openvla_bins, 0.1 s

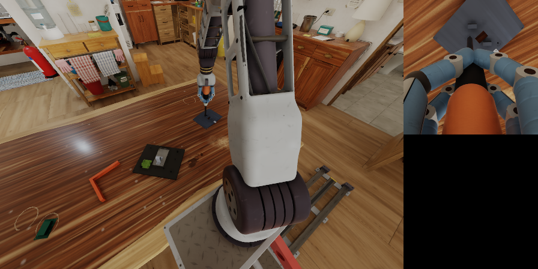R 23 -204 764, 1 65 76, 100 -4 2, 0, tips 20 -2 146, 18 8 146, -18 6 146, -18 -6 146. Base. Head -34 50. Camera 1375, 0 -64 -77

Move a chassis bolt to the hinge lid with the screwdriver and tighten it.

128 130 129 128 128 128 0 128 128 128 128 128 128 128 128 128 128 128 128 128 128 128 128 128
